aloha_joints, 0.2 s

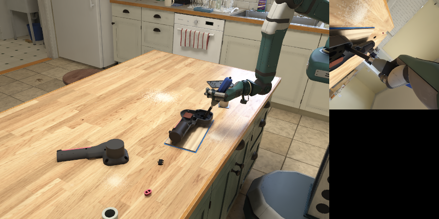R joints -49 62 119 -90 -91, 470 415 173, 98 20 0, -20 98 -2, 0, tips 16 53 119, 23 57 124, 5 51 121. Torso joints 698. Base. Camera 85 1429 653, 44 -76 -47, -85 -52 4
[-0.849, 1.086, 2.072, -1.578, -1.586, 0.00, 0.016, 0.053, 0.119, 0.023, 0.057, 0.124, 0.005, 0.051, 0.121, 0.698, 0.000, 0.000, 0.000]

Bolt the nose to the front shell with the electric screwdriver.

[-0.849, 1.085, 2.071, -1.576, -1.585, 0.00, 0.018, 0.067, 0.111, 0.021, 0.045, 0.119, 0.005, 0.046, 0.119, 0.698, 0.000, 0.000, 0.000]
